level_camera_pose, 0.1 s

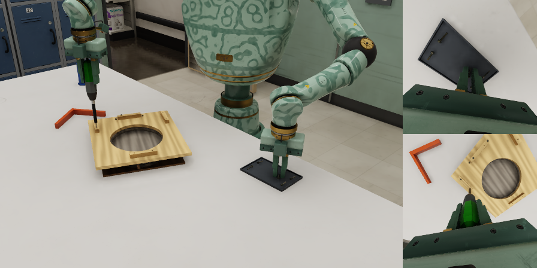R -331 424 1171, 0 100 1, 96 0 -26, 30. L 216 626 974, 0 100 0, 95 0 -30, 9. Base. Camera 1402, 0 46 89, 100 0 0
R417606543500600501596500474030 L554656494500600500595500470009 B500500500

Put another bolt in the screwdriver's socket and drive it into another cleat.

R418607543500600501596500474016 L554657494500600500595500470010
